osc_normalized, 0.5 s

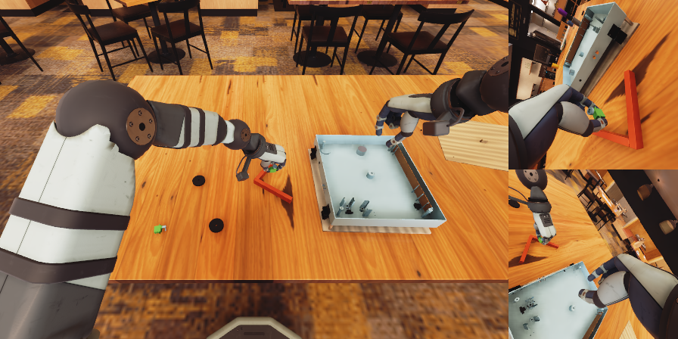R 473 -268 270, 5 3 -100, 95 31 6, 10, tips 12 23 104, 13 55 105, 6 37 62, -8 34 55. L 561 -58 63, 22 -1 -98, -14 99 -4, 6, tips 13 -26 104, 13 -52 105, 6 -38 53, -8 -36 47. Base. Head 0 50. Camera 131 -2 575, 64 0 -77, 0 -100 0

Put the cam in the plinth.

[-0.021, 0.083, 0.111, 0.148, -0.227, 0.260, 0.74, 0.000, 0.000, 0.000, 0.000, 0.000, 0.000, 0.000, 0.000, 0.000, 0.000, 0.000, 0.000, -0.074, -0.057, 0.251, -0.360, 0.374, 0.094, 1.00, 0.000, 0.000, 0.000, 0.000, 0.000, 0.000, 0.000, 0.000, 0.000, 0.000, 0.000, 0.000, 0.000, 0.000, 0.000, 0.000, 0.000]
